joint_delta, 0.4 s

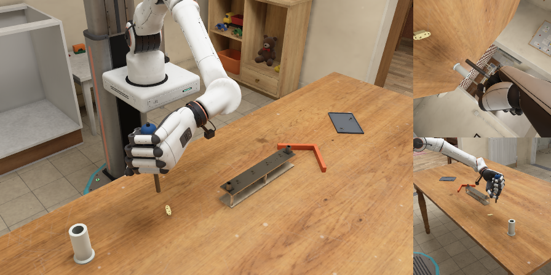R joints 17 44 79 124 -86 -130, 591 -451 210, -69 -70 -19, 72 -65 -24, 0, tips 49 92 145, 29 60 90, 8 57 90, -14 51 85, -32 48 81. Torso joints 448. Base. Camera 1228 -779 717, -60 58 -55, 69 73 1

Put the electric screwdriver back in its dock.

R583516474413606449500t499501500i500499497m499506498r499510496l501508492 B500500500
